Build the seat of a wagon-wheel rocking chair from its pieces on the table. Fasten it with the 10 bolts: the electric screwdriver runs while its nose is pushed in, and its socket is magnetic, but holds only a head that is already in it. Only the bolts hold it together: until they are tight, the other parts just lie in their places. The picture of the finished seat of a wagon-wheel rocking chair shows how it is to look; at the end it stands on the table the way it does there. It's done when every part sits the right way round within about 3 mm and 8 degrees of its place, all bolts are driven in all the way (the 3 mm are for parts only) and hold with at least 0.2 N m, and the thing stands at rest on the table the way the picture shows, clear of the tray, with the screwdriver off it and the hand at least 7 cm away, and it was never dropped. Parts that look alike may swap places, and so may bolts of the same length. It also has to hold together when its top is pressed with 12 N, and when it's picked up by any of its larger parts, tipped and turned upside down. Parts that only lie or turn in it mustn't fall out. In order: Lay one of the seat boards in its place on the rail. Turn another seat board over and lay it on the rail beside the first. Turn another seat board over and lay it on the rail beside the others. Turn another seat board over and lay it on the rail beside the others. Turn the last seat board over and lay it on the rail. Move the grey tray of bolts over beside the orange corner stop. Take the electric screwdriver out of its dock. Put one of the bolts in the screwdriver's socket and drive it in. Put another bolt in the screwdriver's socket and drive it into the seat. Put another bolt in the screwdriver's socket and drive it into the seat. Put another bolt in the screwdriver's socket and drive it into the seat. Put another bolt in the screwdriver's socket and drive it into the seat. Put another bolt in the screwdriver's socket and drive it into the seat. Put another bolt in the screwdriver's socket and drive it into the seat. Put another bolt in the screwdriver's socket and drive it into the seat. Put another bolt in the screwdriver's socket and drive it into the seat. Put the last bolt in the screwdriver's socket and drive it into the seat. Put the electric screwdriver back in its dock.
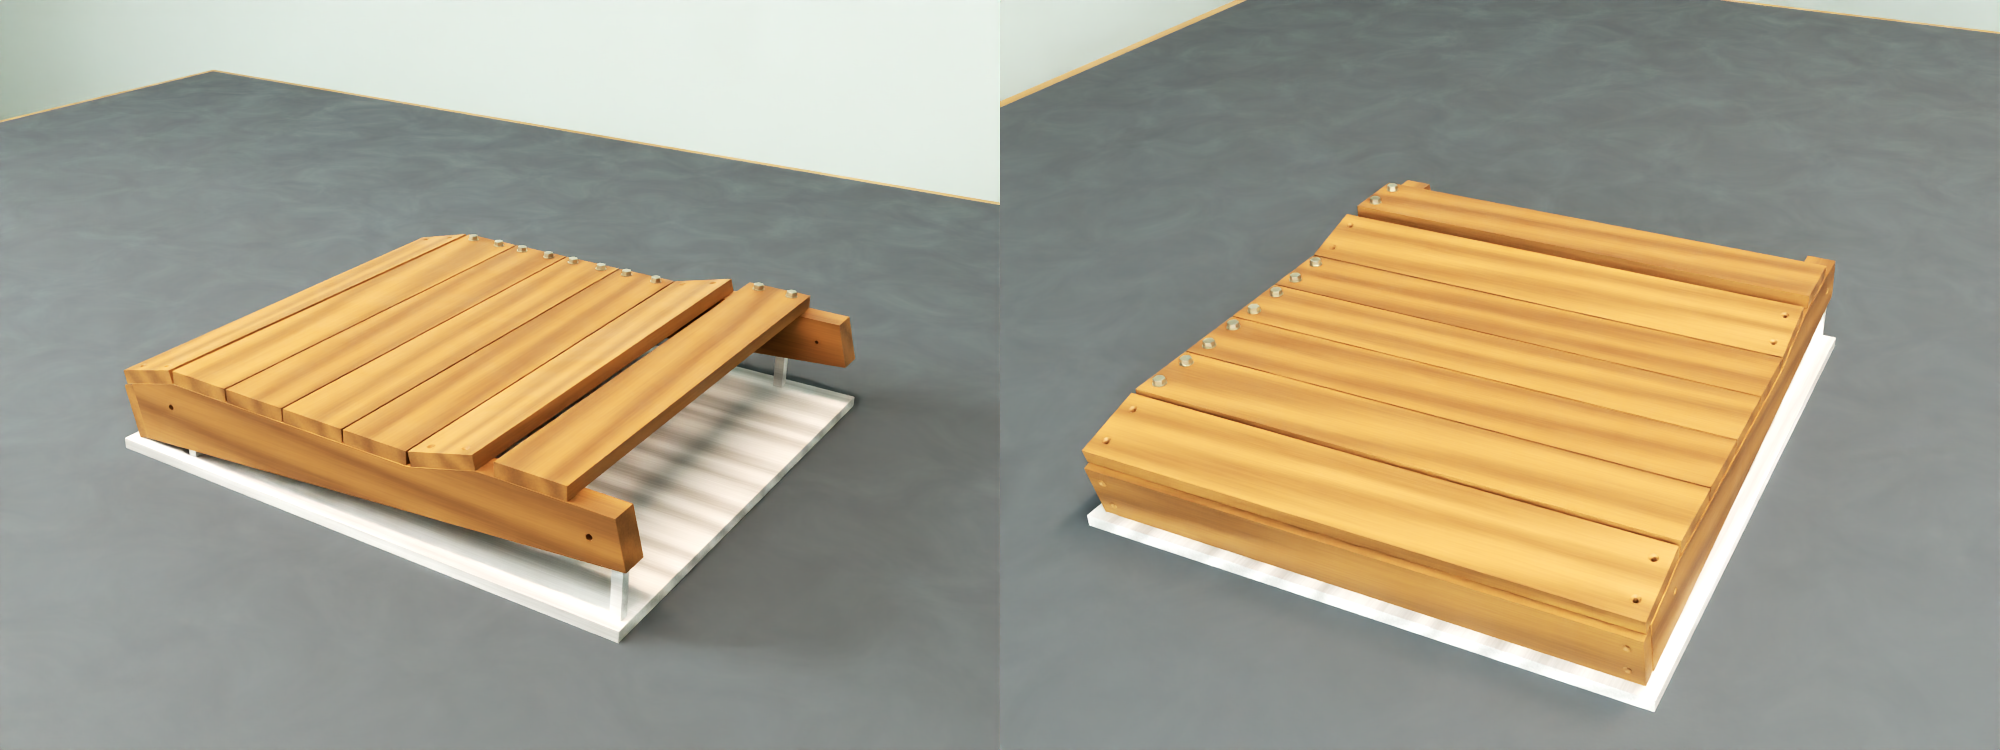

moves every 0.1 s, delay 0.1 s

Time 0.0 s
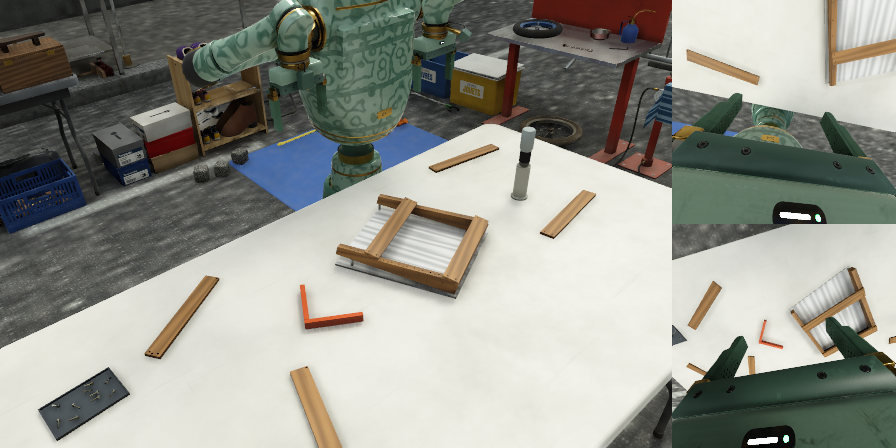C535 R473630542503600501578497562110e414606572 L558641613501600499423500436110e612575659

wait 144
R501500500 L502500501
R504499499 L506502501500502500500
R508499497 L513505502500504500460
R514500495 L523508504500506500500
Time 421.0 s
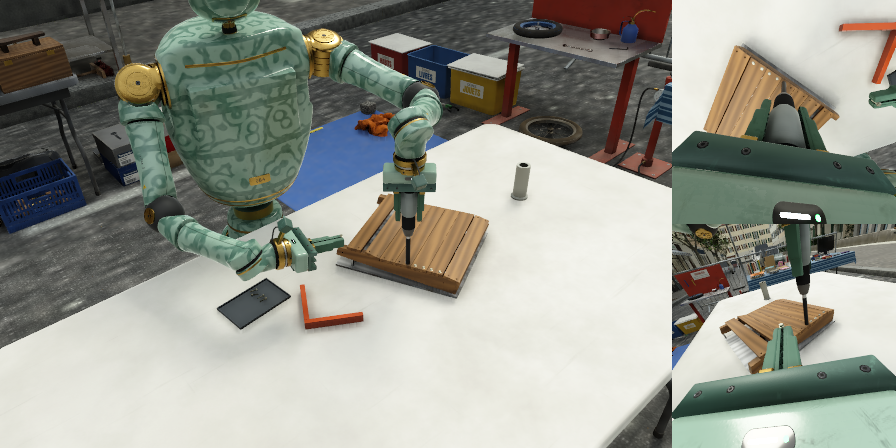C535 R494688504592512538539500408002e387679527 L531677507500600499400500509036e545636577

R502500501500500500500
hold
R500500500
hold
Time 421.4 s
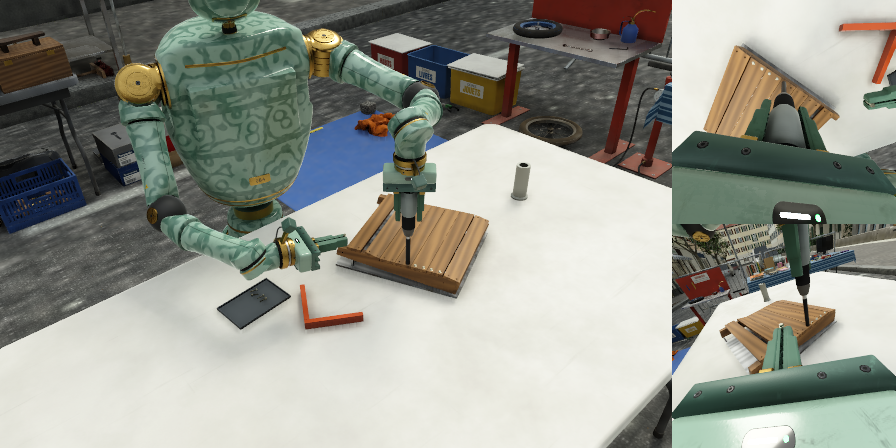C535 R495688505592512538538501408002e388679528 L531677507500600499400500509036e545636577

L499505500
L499504500
hold
hold
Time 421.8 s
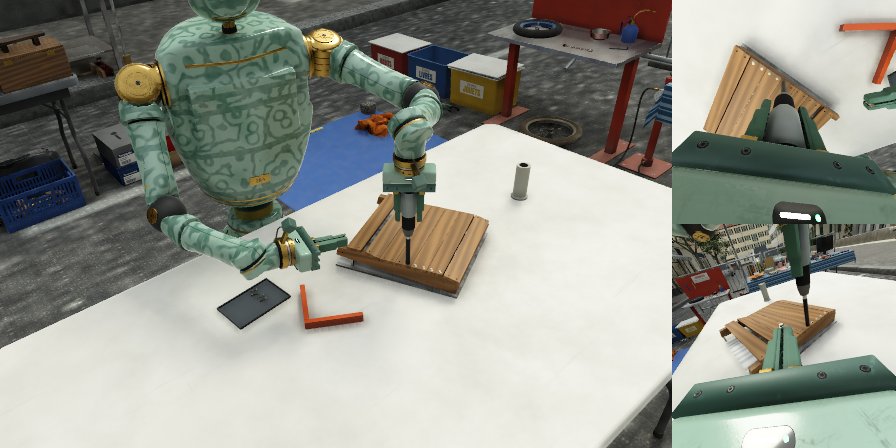C535 R495688505592512538538501408002e388679528 L531677507500600499400500509036e545636577

hold
L500502500
L500500500
L500499500
L500498500
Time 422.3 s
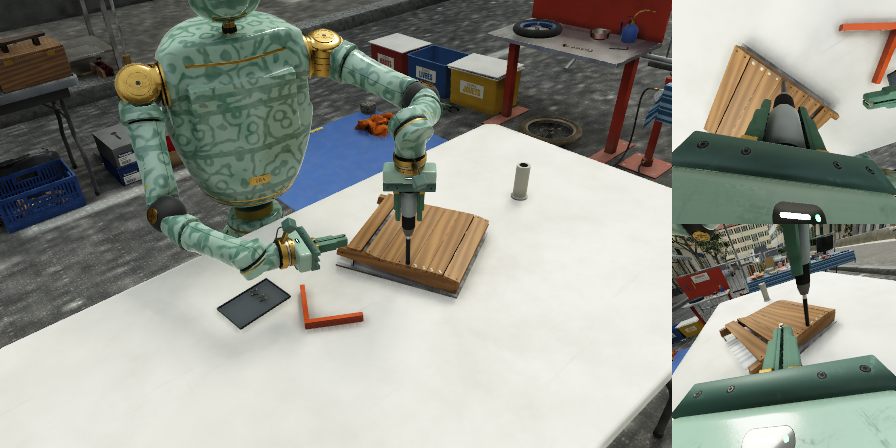C535 R495688505592512538538501408002e388679528 L531677507500600499400500509036e545636577

L500498500
L500498501
hold
L499497501
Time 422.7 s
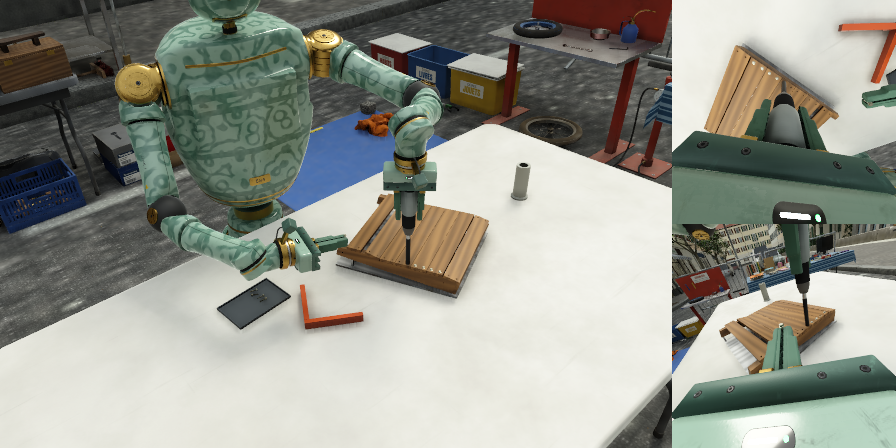C535 R495688505592513538538501408002e388679528 L531676507500600499400500509036e545635577

L499497500
L500497499
L500496500
L500496502
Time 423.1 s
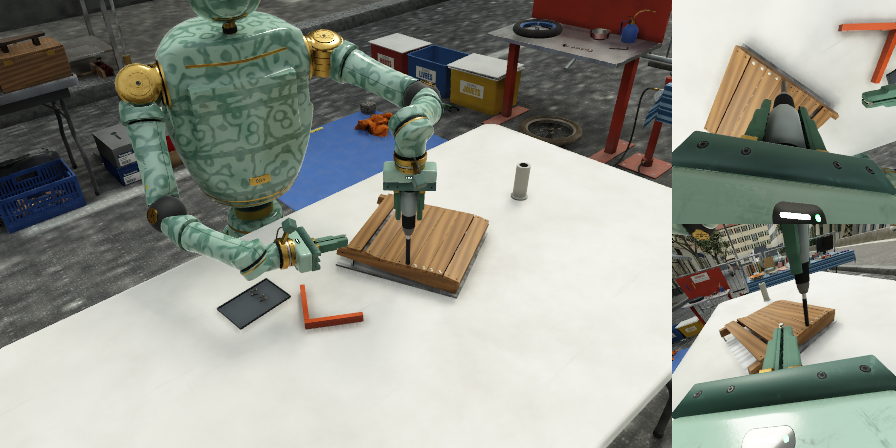C535 R495688505592513538538501408002e388679528 L531676507499600499400500509036e545635577

hold
L499496500
hold
hold
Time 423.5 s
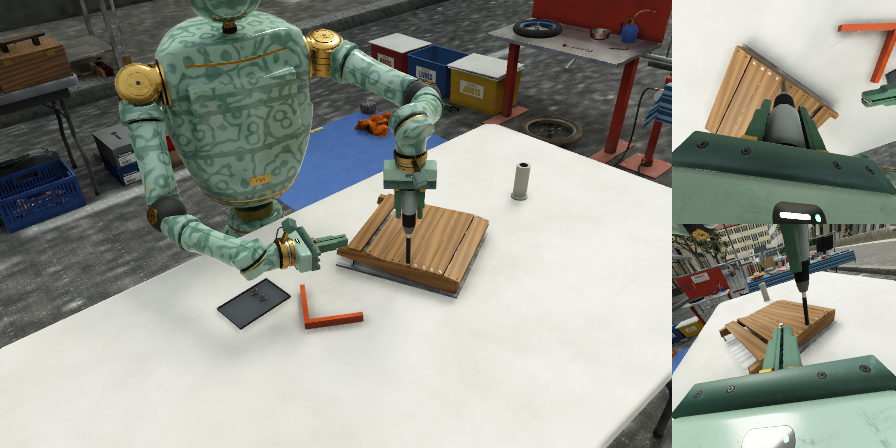C535 R495688505592513538538501408002e388679528 L531675507500600498400500509036e545635577

hold
hold
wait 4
L500497501
L500493501
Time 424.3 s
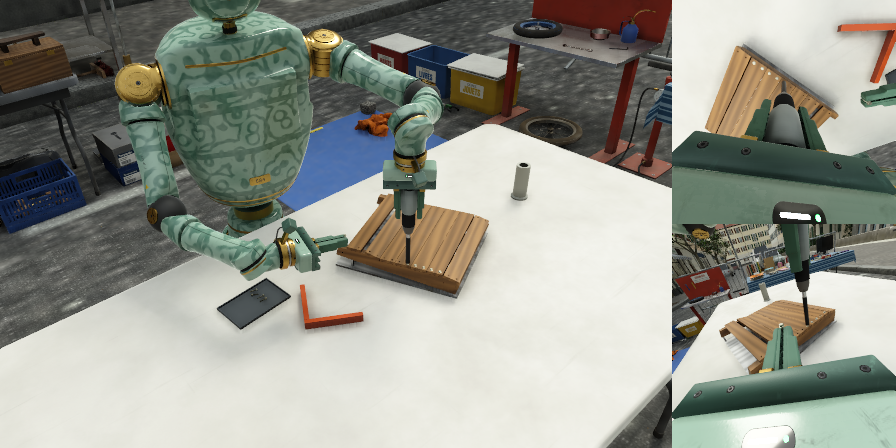C535 R495688505592513538538501408002e388679528 L531675507500600498400500509036e545635577

L498488501
L495483500
L490478499
L482474498
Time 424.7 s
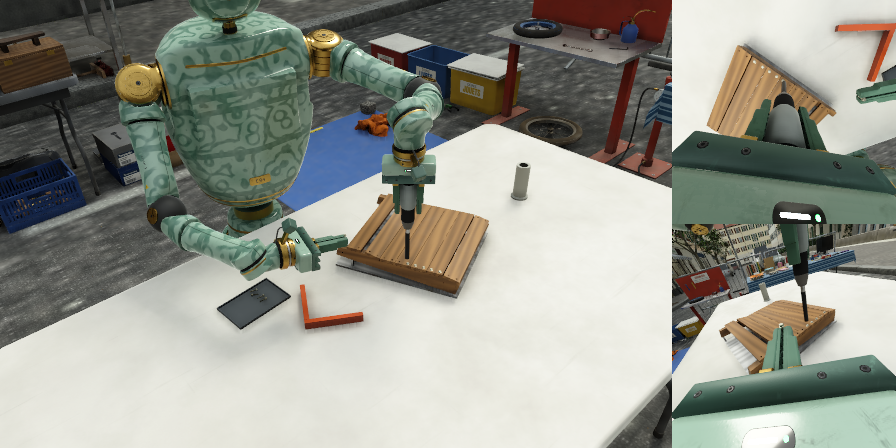C535 R495688505592513538538501408002e388679528 L530671507500600498400500509036e545632576

L474471498
L467472497
L463474497
L460475497
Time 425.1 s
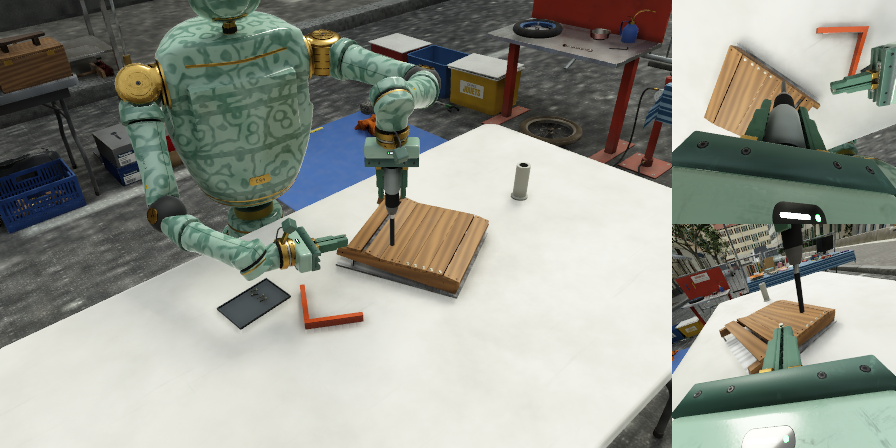C535 R495688505592512538538501408002e388679528 L520660506500600498400500509036e544623572

L460476497e486483484
L463479497
L468484497
L475490498
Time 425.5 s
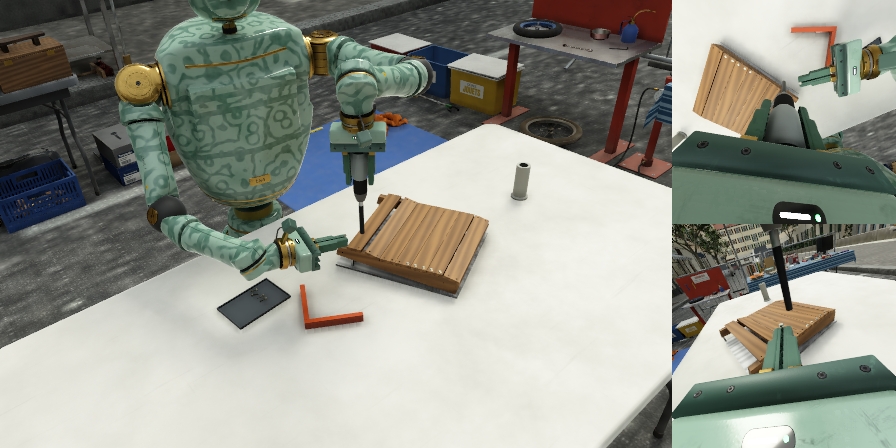C535 R495688505592512538538501408002e388679528 L503650505500600498400500509036e538615566

L483496499
L491499500
L496502500
L499503501
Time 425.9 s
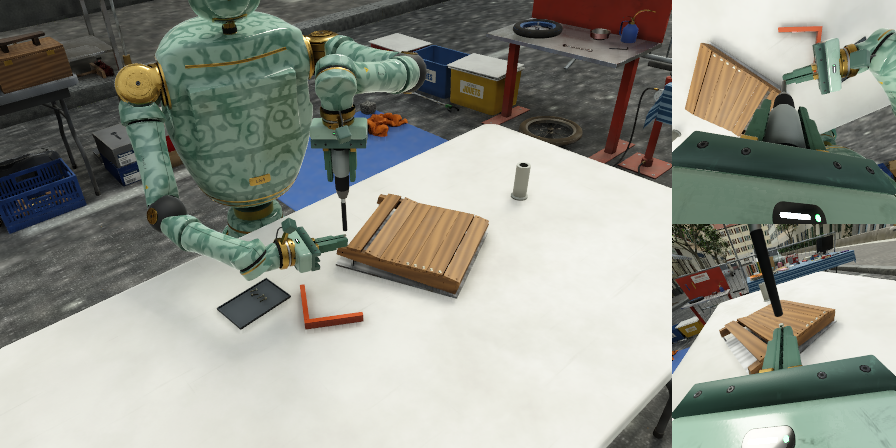C535 R495688505592512538538501408002e388679528 L495648504500600498400500509036e534612563

L500503501
L500502501
L500502500
L500502500
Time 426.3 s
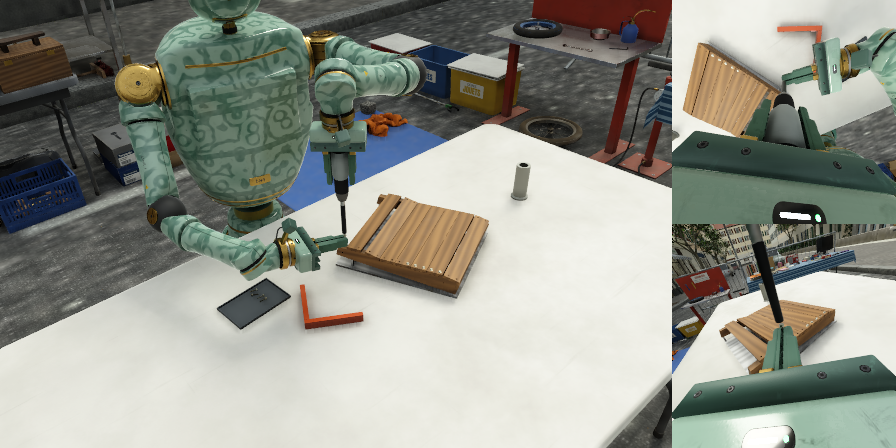C535 R495688505592513538538501408002e388679528 L495650504500600498400500509036e534614562

L500502501
L500502501
L500502501
L499502500
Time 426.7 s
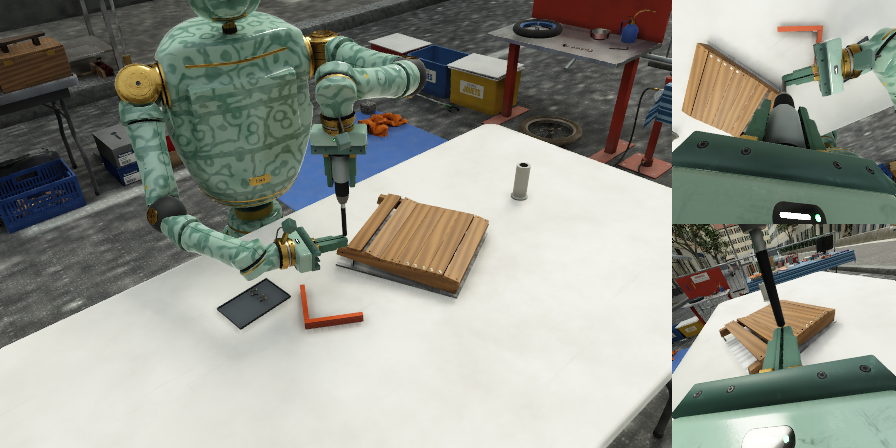C535 R495688505592513538538501408002e388679528 L495652504500600498400500509036e534615563

L499502500
L499501499
L500501500
L501501501
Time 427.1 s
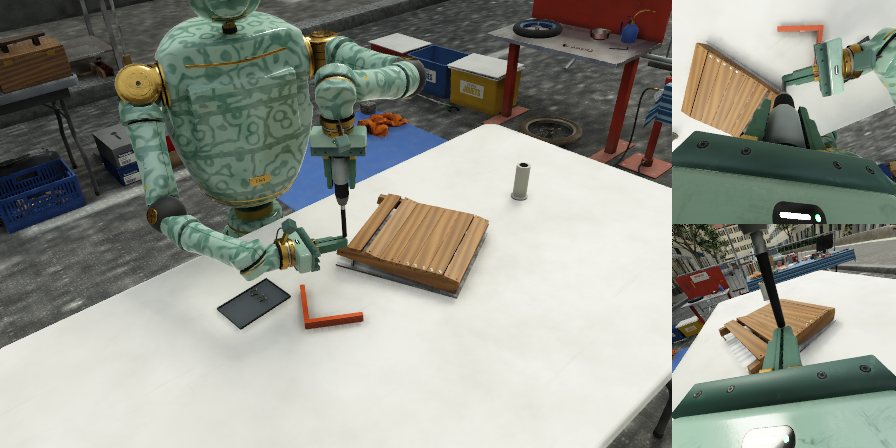C535 R495689505592513538538502408002e388679528 L495652504500600499400500509036e534615562

hold
R500497501 L500501502
L499502503
L498502502
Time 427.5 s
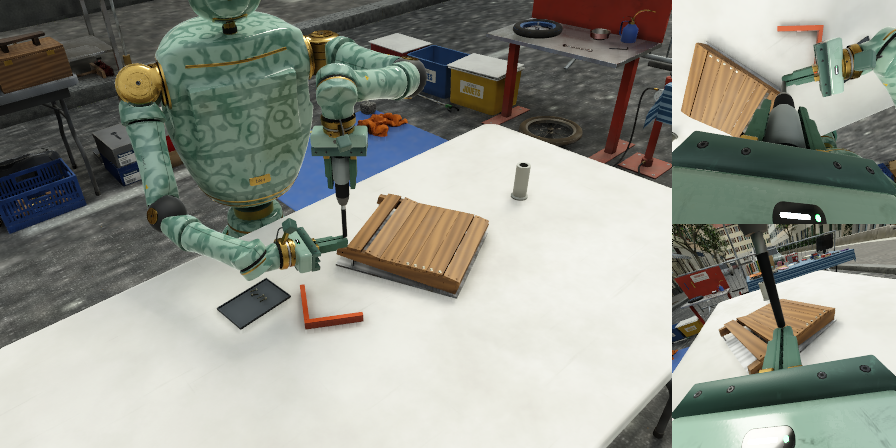C535 R495689505592513538538501408002e388679528 L495652504500600499400500509036e534615563

L498502500
L498503500
L499504500
hold
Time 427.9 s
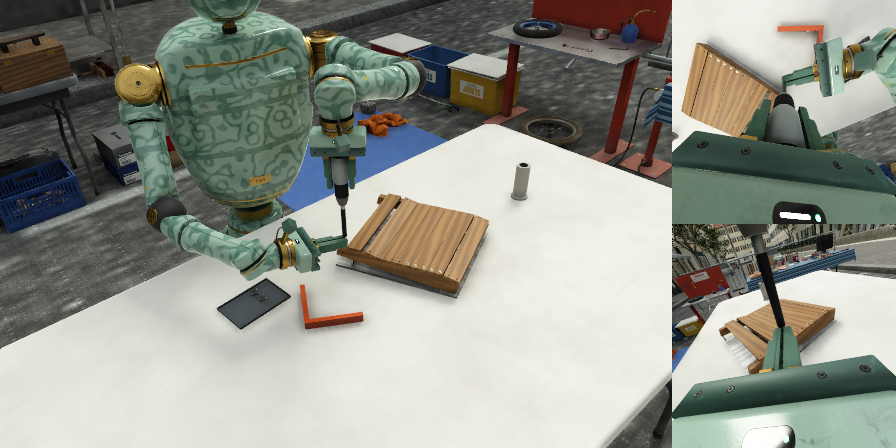C535 R495689505591513538538501408001e388679527 L494653504500600498400501509036e534615562

L500503501
hold
L499500501
L499497500
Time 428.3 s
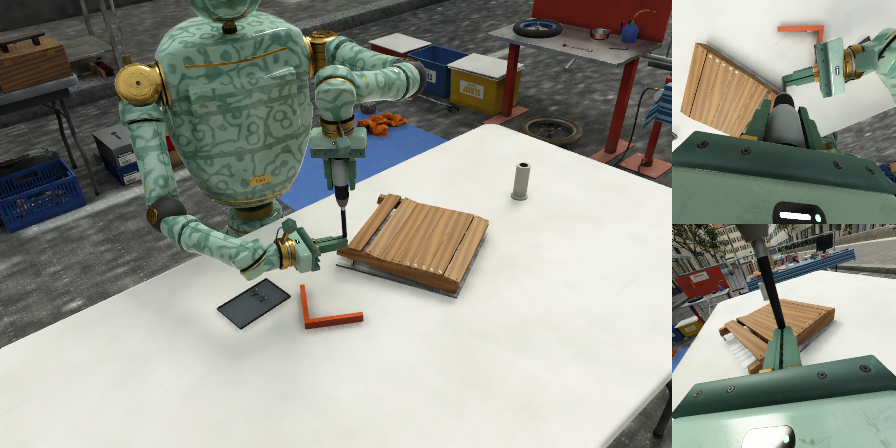C535 R495689505592513538538501408002e388679527 L495653504500600498400500509036e534616563

L499495500
hold
hold
hold
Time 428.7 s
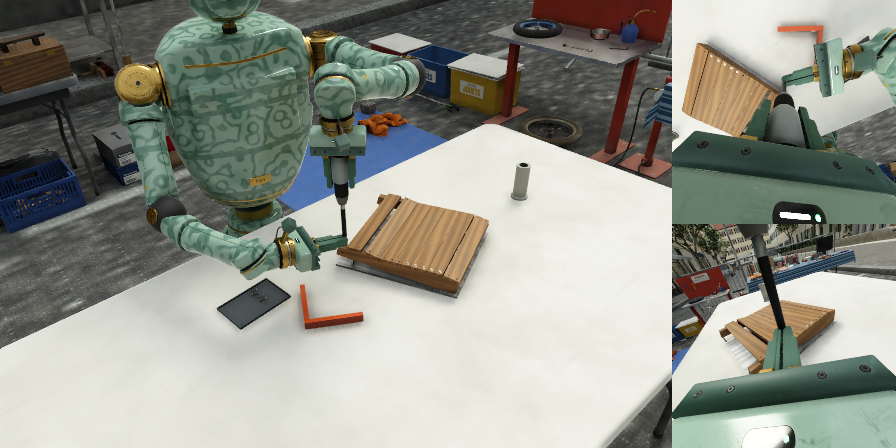C535 R495688505592513538538501408001e388679527 L494652504500600499400500509036e534615562

hold
hold
hold
hold
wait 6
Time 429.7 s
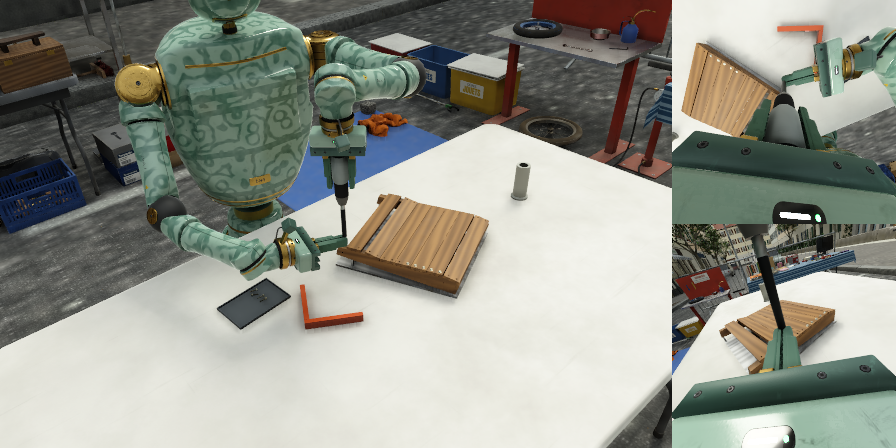C535 R495688505592512538538501408001e388679528 L494652504500600499400500509036e534615562

hold
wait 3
R500500501500500500515
R500500501500500500513
hold
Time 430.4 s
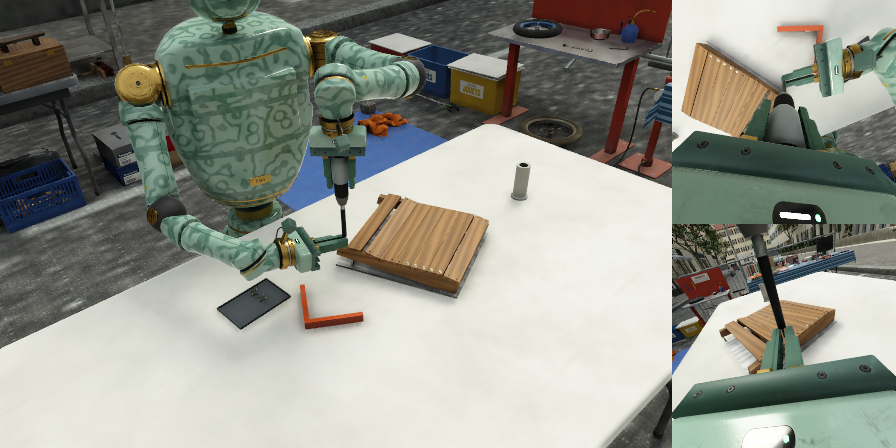C535 R495688505592512538538501408016e388679528 L494652504500600499400500509036e534615562

hold
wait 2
L500497501
L500493501
R498499500 L502490501
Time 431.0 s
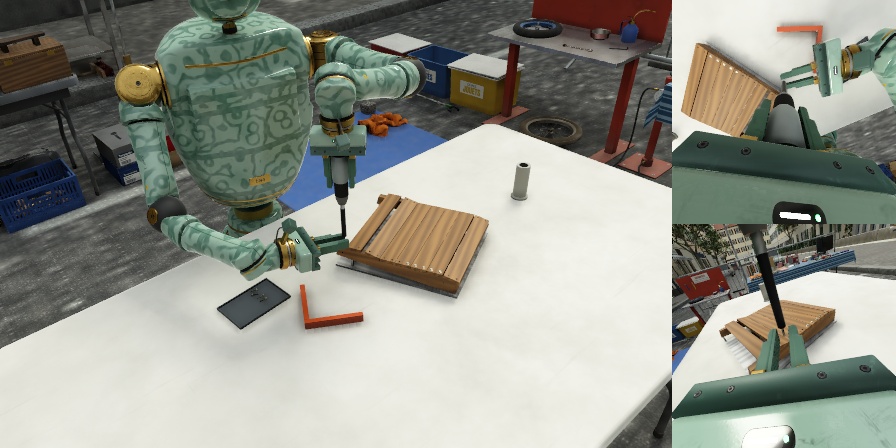C535 R495688505592512538538501408014e388679528 L494652504500600498400500509036e534615562

R495499498499500500500 L505490502
R491500496496500499500 L512493503e505500505
R487500495490499498500 L521499505
R485502495482497496495e491502500 L529507507
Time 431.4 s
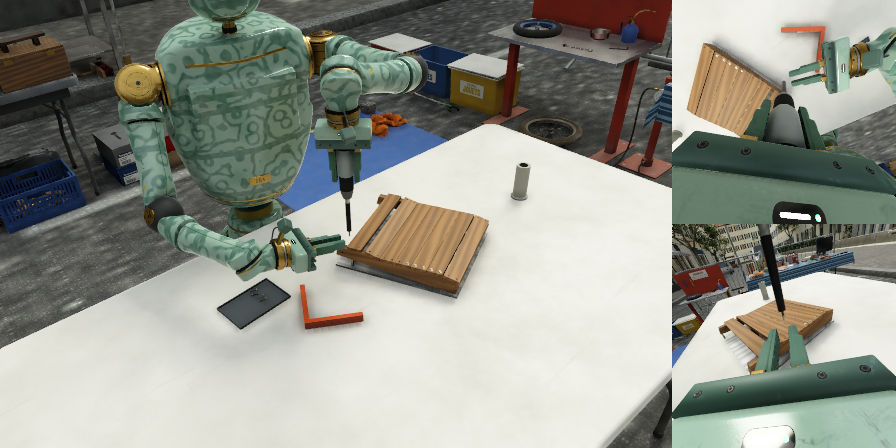C535 R492688504592513538538497408014e386679527 L498649505500600498400500509036e535613564

R484503495472495494500 L535517508
R484504495464492493500 L538523508
R485505497458490492500 L538524508
R487506498456488490500 L535523507
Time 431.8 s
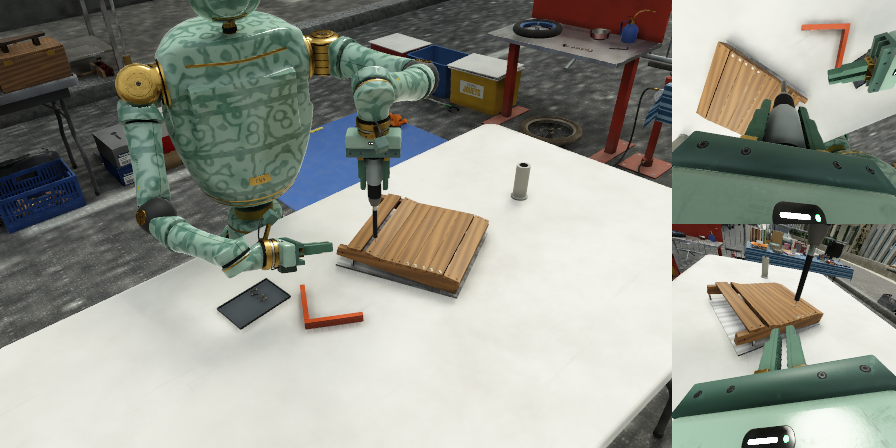C535 R485690502590524537544453424008e382680527 L514657507499600498400500509036e542620571

R487507499456485491500 L528519506e507520513
R486507499456483491500 L519515504
R486507499456482491500 L511510503
R486508499457480492500e496501500 L504505502
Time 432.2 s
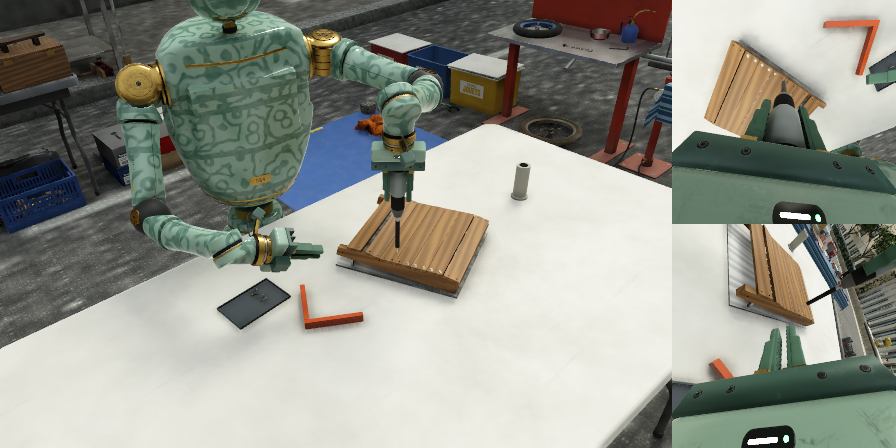C535 R479693501585538536546413483008e378680527 L526666509500600498400500509036e546628576

R486507499458478493500
R486507499459476493500
R486507499460474493500
R485507499461473494500
